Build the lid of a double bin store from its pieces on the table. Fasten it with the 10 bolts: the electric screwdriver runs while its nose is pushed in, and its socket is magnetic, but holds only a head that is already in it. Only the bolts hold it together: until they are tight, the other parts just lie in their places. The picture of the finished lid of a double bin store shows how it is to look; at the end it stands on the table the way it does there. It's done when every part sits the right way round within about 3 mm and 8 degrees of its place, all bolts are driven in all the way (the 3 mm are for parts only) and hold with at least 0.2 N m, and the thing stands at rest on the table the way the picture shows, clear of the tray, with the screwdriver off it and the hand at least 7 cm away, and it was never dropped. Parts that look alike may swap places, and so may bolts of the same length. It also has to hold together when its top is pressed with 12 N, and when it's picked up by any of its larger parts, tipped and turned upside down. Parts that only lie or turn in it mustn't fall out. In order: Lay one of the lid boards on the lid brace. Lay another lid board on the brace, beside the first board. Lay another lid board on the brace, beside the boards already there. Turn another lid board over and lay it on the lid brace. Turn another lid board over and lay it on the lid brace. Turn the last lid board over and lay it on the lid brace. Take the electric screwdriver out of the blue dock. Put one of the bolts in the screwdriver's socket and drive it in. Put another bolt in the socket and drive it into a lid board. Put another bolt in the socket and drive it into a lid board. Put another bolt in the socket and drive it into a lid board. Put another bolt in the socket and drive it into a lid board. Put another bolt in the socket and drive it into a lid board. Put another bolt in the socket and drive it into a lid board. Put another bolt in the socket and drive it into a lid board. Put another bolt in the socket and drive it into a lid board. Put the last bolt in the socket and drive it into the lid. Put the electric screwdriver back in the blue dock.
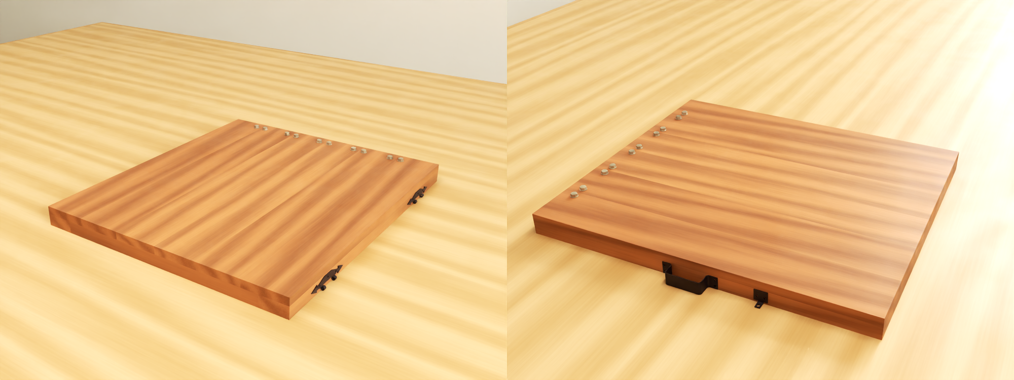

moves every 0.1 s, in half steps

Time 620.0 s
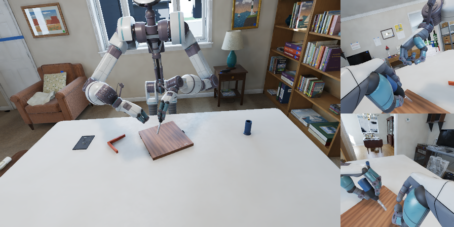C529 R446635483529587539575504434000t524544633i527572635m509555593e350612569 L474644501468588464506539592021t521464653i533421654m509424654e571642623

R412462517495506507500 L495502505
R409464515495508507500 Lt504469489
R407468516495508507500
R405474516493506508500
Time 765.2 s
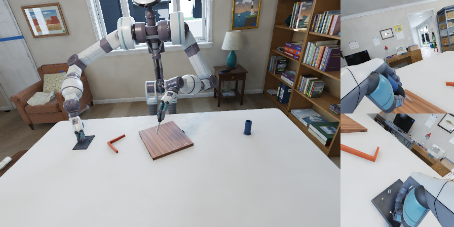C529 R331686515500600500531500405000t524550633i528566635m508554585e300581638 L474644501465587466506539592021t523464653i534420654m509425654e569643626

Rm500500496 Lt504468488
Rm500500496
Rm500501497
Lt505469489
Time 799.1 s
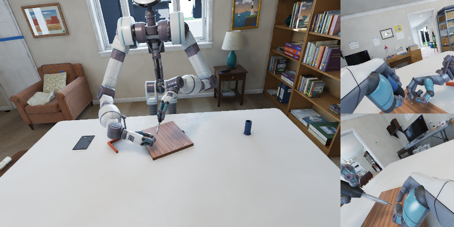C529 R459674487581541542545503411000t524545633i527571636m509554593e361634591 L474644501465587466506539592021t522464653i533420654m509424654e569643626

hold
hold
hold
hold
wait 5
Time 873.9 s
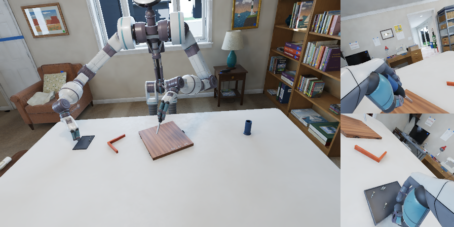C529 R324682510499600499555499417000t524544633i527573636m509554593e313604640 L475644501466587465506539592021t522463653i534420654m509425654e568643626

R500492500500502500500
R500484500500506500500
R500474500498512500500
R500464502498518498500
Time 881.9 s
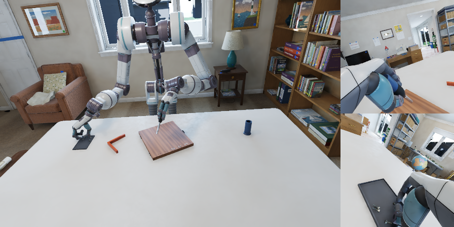C529 R328687519491599488414486451000t524544633i527573636m509554593e377649652 L475644501466587465506539592021t522463653i534420654m509425654e568643626

R500512500
R500510500e496498501
R500508500
R500500500
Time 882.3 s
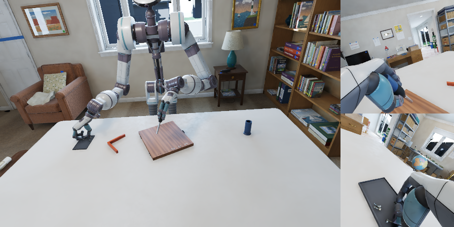C529 R328688518491599487414486451000t524545632i527573636m509554593e376649652 L475644501465587465506539592021t522463653i534420654m509425654e568643626

Rt500499501 Li497523492
hold
hold
Rt500499501
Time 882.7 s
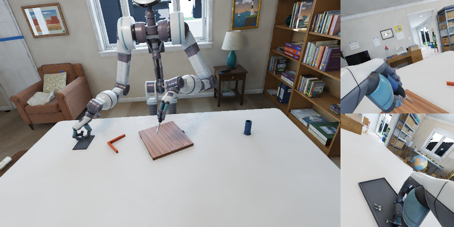C529 R328688518491599488414486451000t524544633i527573636m509554593e376649652 L475644501466587465506539592020t521463653i535420654m509425654e568643626

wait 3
R500504502
R500506502t500502500i500497500
R500506500t500504500i500495500
R500506500i501495500 Li495523491
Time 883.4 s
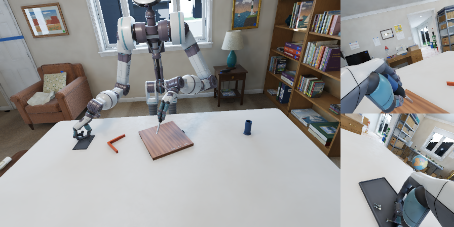C529 R328688519492599487414486451000t524548632i527569636m509554593e376649652 L475644501465587465506539592020t521463653i535420654m509425654e568643627

Rt500503501i501495500
Rt500502501 Lt506470489
Rt500503501
R498506500t500500499i500498499
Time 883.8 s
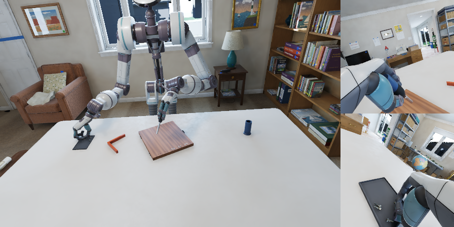C529 R328688519492599487414486451000t524550633i528566636m509554593e376649652 L475644501465587465506539592021t522463653i533420654m509425654e568643627

Rt500502498i500495497m500500497
R498504500t501504498i501494497m500499496
R500496500m500499496
R500488500m500500496
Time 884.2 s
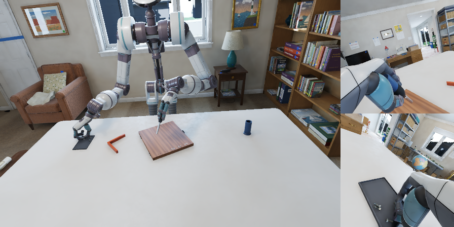C529 R328688519492599488414487451000t524550633i528565635m509554589e376649652 L475644501466587465506539592021t522463653i533420654m509425654e568643627

R500478500t500502499i500498499m500500496
R500478500m500500496
R500488500m500500497
Rm500501498
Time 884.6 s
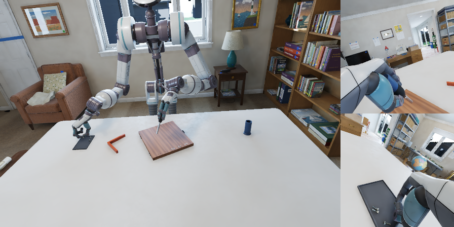C529 R328684519491599487414486451000t524549633i528565635m509554584e376649652 L475644501466587465506539592021t522463653i533420654m509425654e568643626

Rm500501500
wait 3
R504498499 Lt504469489
R508496498
R517490494498496498500
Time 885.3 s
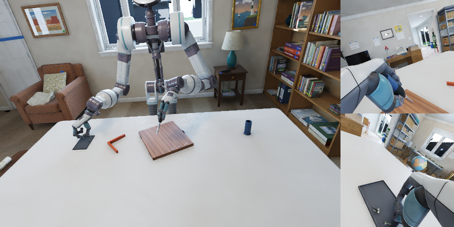C529 R329684518491599487414486451000t524549633i528565635m509555584e376649652 L475644501466587465506539592021t522463653i533420654m509425654e568643626

R531486491495490495500
R546484486492484491500
R558482484490478490500
R568484482487474488500
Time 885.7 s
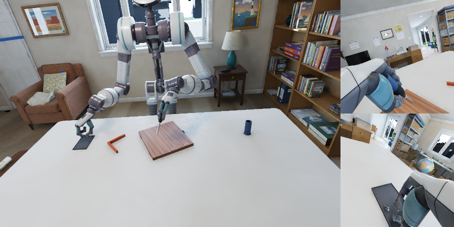C529 R339680515498598482419488442000t524549633i528565635m509555584e376649654 L475644501466587465506539592021t522463653i533420654m509425654e568643626

R571488479487472486500
R573490478486472484500e479490519
R575492480486470484500
R575494480488470482500
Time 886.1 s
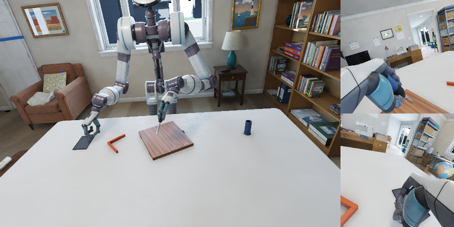C529 R355678510512596474432489428000t524549633i528565635m509555584e373647658 L475644501466587465506539592021t522463653i533420654m509425654e568643626

R575494478490470482500
R573494476490470482500
R574496474490470480500
R574496474492472479500
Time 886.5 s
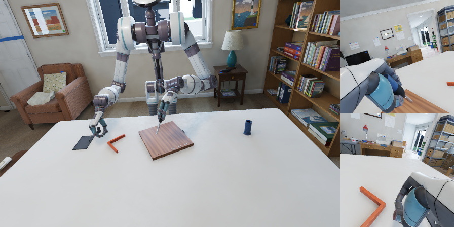C529 R373677505530591472448491415000t524549633i528565635m509555584e367645658 L475644501466587465506539592021t522463653i533420654m509425654e568643626

R575496476492472479500
R575498476493470479500 Lt505470489
R575500476495470478500
R574498474496470480500t501503499i501497499 Li497523492
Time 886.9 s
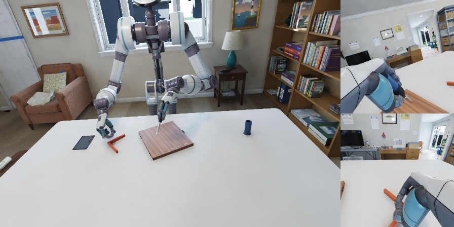C529 R390676500549584477466494406000t524549633i528565635m509555584e359642652 L475644501466587465506539592021t522463653i533420654m509425654e568643626

R575500476496470480500
R575498476497470478500
R576498474499472478500
R576498474500472480500
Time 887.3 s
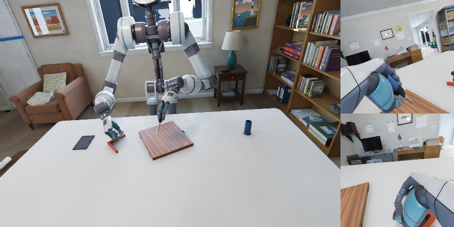C529 R408675496564576488487496401000t524549633i528565636m509555584e352639640 L475644501466587465506539592021t522463653i534420655m509425654e568643626

R579500475500470480500
R579500475502470479500
R577500476504470479500
R577500476504470481500t501504498
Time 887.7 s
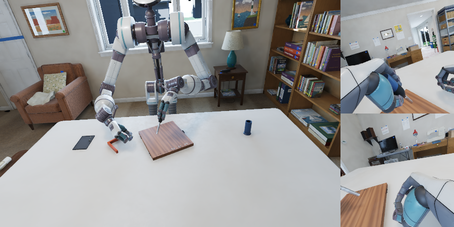C529 R425675491575566505509497400000t524549633i528564636m509555584e352639625 L475644501466587465506539592021t522463653i534420655m509425654e568643626

R579502475506472480500
R581502479506472480500
R582502481506470482500
R578500483507472484500
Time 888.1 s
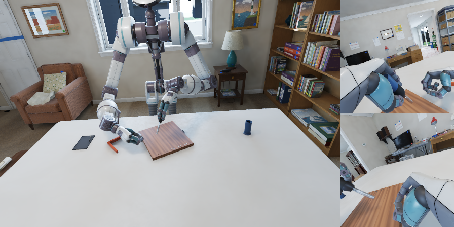C529 R443675488580554525530499405000t524550633i528565636m509555584e362641608 L475644501466587465506539592021t522463653i534420655m509425654e568643626

R575500488507474484500
R566500494508480488500
R554500497506484491500
R536500498503490495500
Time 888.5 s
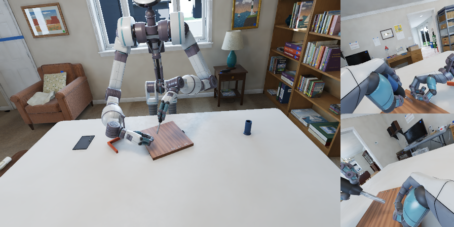C529 R458675487580544540545500411000t524550633i528565636m509555584e373641596 L475644501466587465506539592021t522463653i534420655m509425654e568643626

R523502501502496498500
R508500500
R502500502500500500500
R500498500
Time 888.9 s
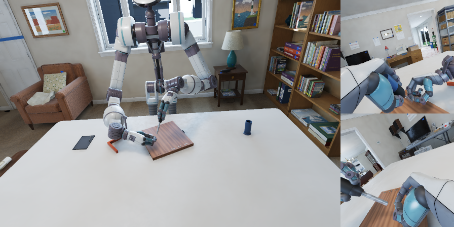C529 R461675487580543542547500412000t524550633i528565636m509555584e375641595 L475644501466587465506539592021t522463653i534420655m509425654e568643626

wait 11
Lm500507497
hold
hold
hold
hold
hold
hold
hold
Ri500498499
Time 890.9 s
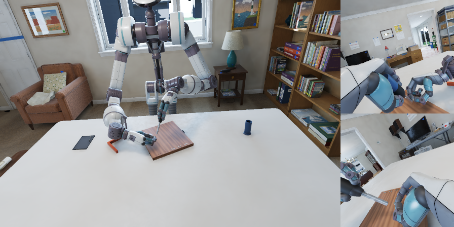C529 R461675487580543542547500412000t524550633i528565636m509555584e375641595 L475644501466587465506539592021t522463653i534420655m509425654e568643626

hold
hold
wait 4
R503500505502500500500
R508498510506502501500
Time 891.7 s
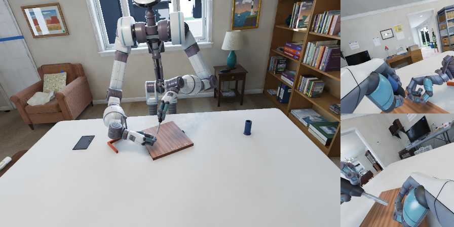C529 R461675487580543542547501412000t524550633i528565636m509555584e375641595 L475644501466587465506539592021t522463653i534420655m509425654e568643626

R511498512508502500500
R511496514506502499500
R509496512504502499500
R506494509
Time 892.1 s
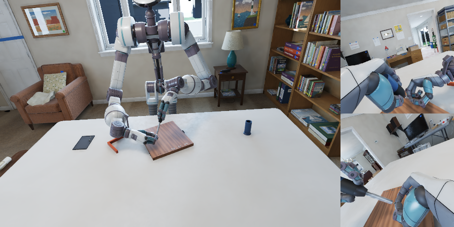C529 R463674490580541543545505411000t524550633i528565636m509555584e374642597 L475644501465587465506539592021t522463653i534420655m509425654e568643626

hold
R502498500
hold
R500498500
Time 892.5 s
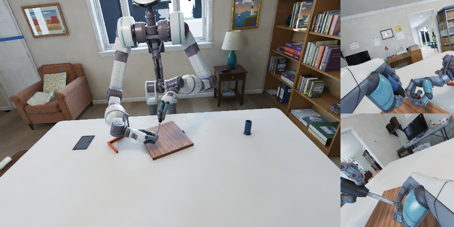C529 R464673490581541543545505411000t524550633i528565636m509555584e374642598 L475644501466587465506539592021t522463653i534420655m509425654e568643626

R500496502
R503494503
R503494503
R502494502
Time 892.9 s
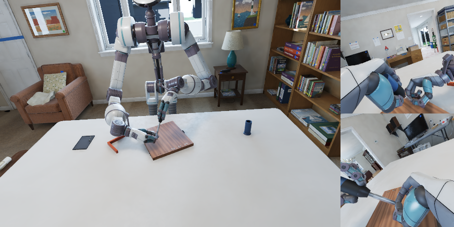C529 R464672491580541543545505411000t524550633i528565636m509555584e374642598 L475644501465587465506539592021t522463653i534420655m509425654e568643626

hold
R502496502
R505490503
R505486505
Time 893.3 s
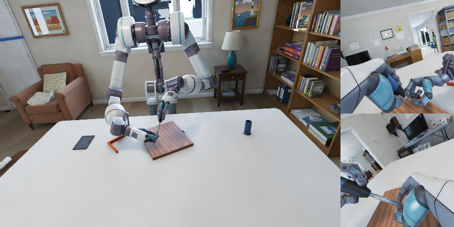C529 R464672491580541543545505411000t523550633i528565636m509555584e374642598 L475644501465587465506539592020t522463653i534420655m509425654e568643626

R505488503
Li497523491
R502500500
R497508497
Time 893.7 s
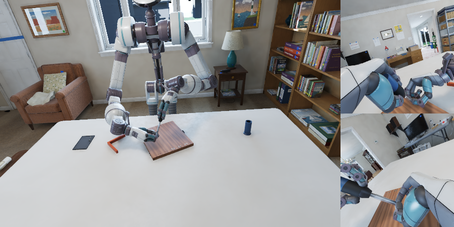C529 R465671491580541543545505411000t524551633i528565636m509555584e374642598 L475643501465587465506539592020t522463653i535420654m509425654e569643626

R497510497
R497508497 Lt506470489
hold
hold
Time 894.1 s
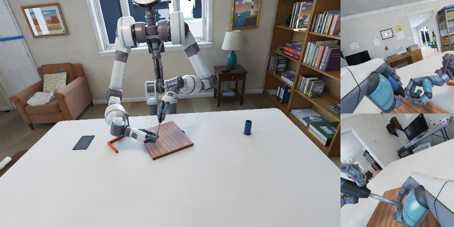C529 R464672490581541543545505411000t524550633i528565636m509555584e374642598 L475644501466587465506539592020t522463653i535420654m509425654e568643626

hold
hold
hold
hold
R500502500t500501499i500499499
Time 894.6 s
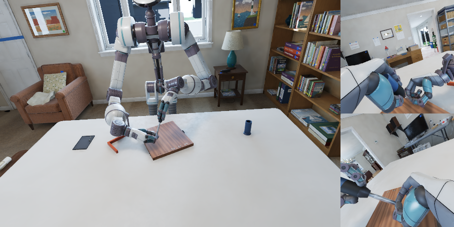C529 R464672490580541543545505411000t525550633i528565636m509555584e374642598 L475644501466587465506539592020t522463653i535420654m509425654e568643626

Rt500499500i500501500
hold
Rt500499500i500501500 Lt507470489
Rt500499500i500501500
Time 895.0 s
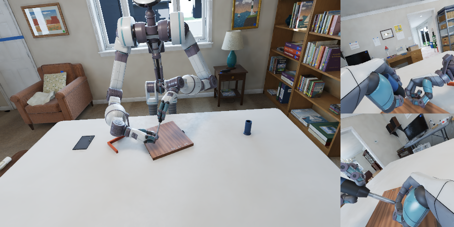C529 R464673490580541543545505411000t524549633i528566636m509555584e374642598 L475644501466587465506539592020t522463653i535420654m509425654e568643626

Rt500498500i500502500 Li495523491
Rt500496500i499504500
hold
Ri499503500m500500501 Lm500506498
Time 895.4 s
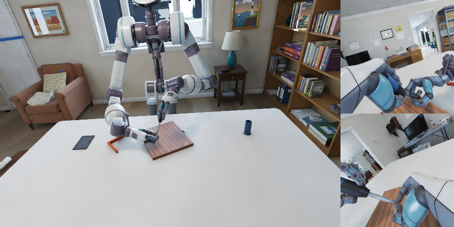C529 R464673490580541543545505411000t524545633i527570636m509555584e374642598 L475644501466587465506539592020t523464653i534420654m509426654e568643626

Ri500502500m500499505 Lt504469489
Rm500498505
Rm500499504
R498504500m500501504
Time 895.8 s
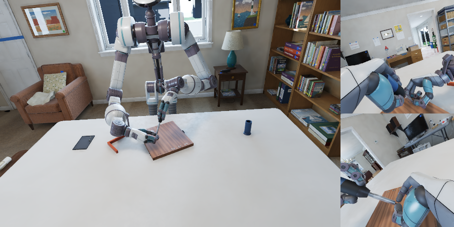C529 R464673490580541543545505411000t524545633i527572636m509553590e374642598 L475644501466587465506539592020t523463653i534420654m509426654e568643626

R497508497
R493510495
R488508492
R483504489
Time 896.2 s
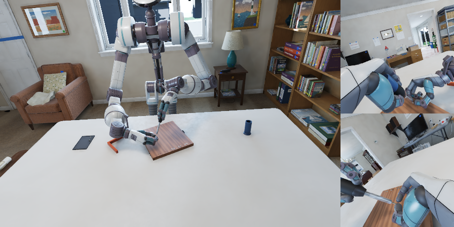C529 R462675489581541543545505411000t524545633i527572636m509555592e375642597 L475644501466587465506539592020t523463653i534420654m509426654e568643626

R481500488
R484498491
Rm500500501
hold
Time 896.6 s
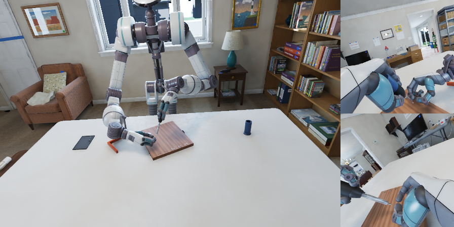C529 R459675488581541543545505411000t524545633i527572636m509554593e374641596 L475644501466587465506539592020t523463653i534420654m509426654e568643626

hold
Lt504470489
hold
hold
hold
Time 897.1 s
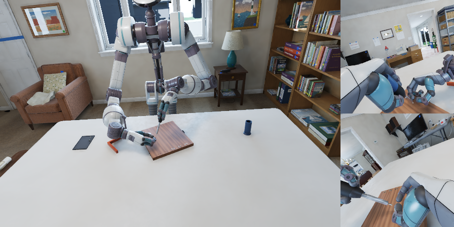C529 R460675488580541543545505411000t524545633i527572636m509555593e374641596 L475644501466587465506539592020t523463653i534420654m509426654e568643626

hold
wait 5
Lt504470489
hold
hold
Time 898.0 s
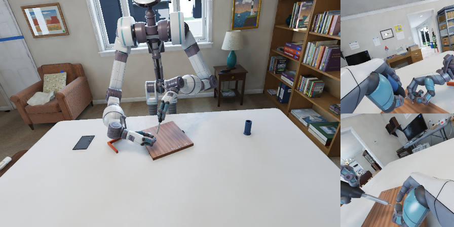C529 R460675488580541543545505411000t524545633i527572636m509555593e374641596 L475644501466587465506539592020t522463653i534420654m509425654e568643626

hold
hold
hold
Li497523492
hold
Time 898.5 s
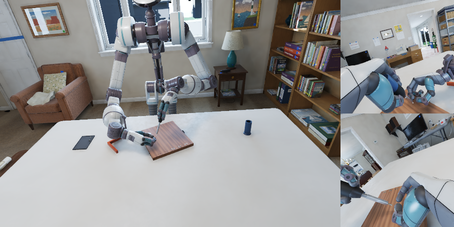C529 R460675488580541543545505411000t524545633i527572636m509555593e374641596 L475644501466587465506539592020t522463653i534420654m509425654e568643626

Lt504470489
Lm499507497
hold
hold
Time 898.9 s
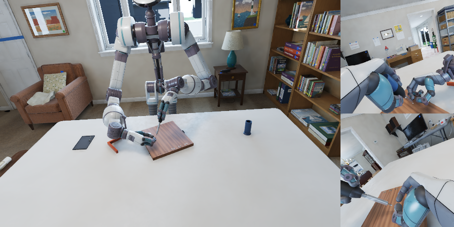C529 R460675488580541543545505411000t524545633i527572636m509555593e374641596 L475644501466587465506539592020t521463653i535420654m508425654e568643626

hold
hold
hold
hold
Lt506470489
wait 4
R500500498t500499500i500501499 L502496498i496523491
R497500497 L505492495502500498500t507470489
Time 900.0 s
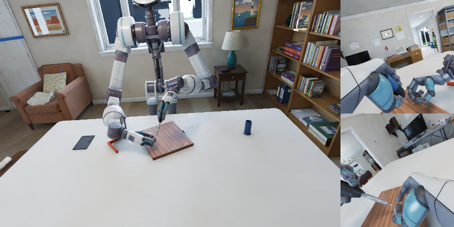C529 R460675487580541543545505411000t524545633i527572635m509555593e374641595 L475644500466587465506539592020t521463653i535420654m508425654e568643626

R494500493498496502500 L509488484505502495500
R491500488497492505500 L512484469509502492500
R492500481496490509500 L514482450512502487500
R492502479494486511500 L513484434517504482500
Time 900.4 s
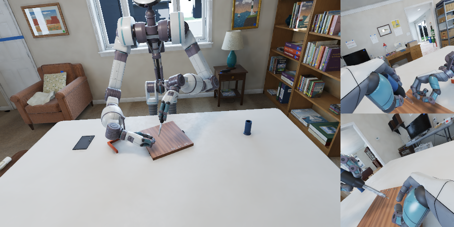C529 R458675485576546547550505414000t524544633i527573635m509555593e374639591 L478641493472592472511532594020t522463653i535420654m508425654e570641615

R493500475490482512500 L510490422520504479500
R499500474488478513500 L507496417522504477500
R500502473487476515500 L505504417521506475500
R503502475487478515500 L504512423520506477500i495523491
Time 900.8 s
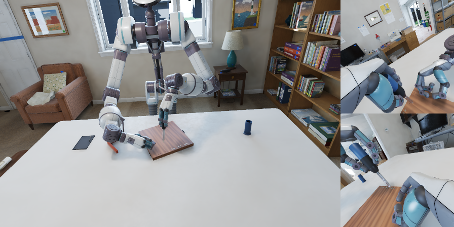C529 R457676479563557553563503423000t524544633i527573635m509555593e375634579 L480642475488599488518514597020t522463653i535420654m508425654e566635588

R505502474486478513500 L501520436517504482500
R509504476486478513500 L500522453512502487500
R509504476484478512500 L502516469506502491500
R510506478484478512500 L503512483503500495500t505470489
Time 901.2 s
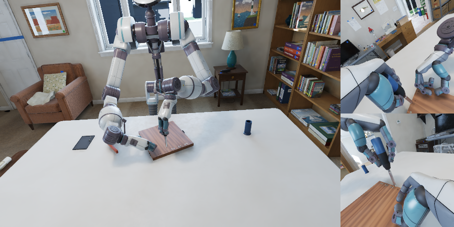C529 R458678474548567556575501434000t524544633i527573635m509555593e380627567 L481647466497600497521503598020t523463653i533419654m508426654e561630575

R510508481486478511500 L501508494
R509510484486480509500 Lt504470489
R507512484487484507500
R506514489491488506500
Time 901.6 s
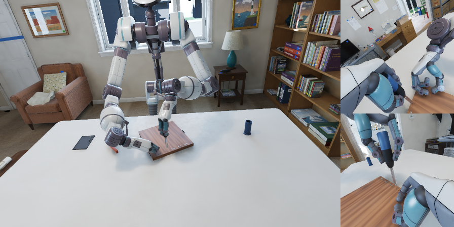C529 R459680470537575555583500445000t524544633i527573635m509555593e385622559 L481648466497600497521503598020t522463653i533420654m508426654e561630575

R503510493495492505500
R501508496
R502504498498498500500
hold
